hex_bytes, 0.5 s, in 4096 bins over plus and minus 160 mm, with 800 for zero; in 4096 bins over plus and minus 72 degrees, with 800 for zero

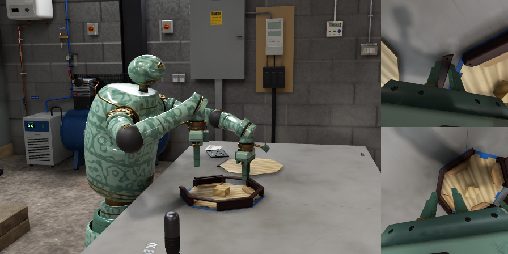R 14 443 1608, -1 100 0, 5 0 100, 33. L 224 587 1858, 0 100 0, -45 0 -89, 21. Base. Camera 1373, 0 19 98, 100 2 0

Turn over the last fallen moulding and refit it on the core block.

800800800800800800B257FB7E9589800800800D27800800800
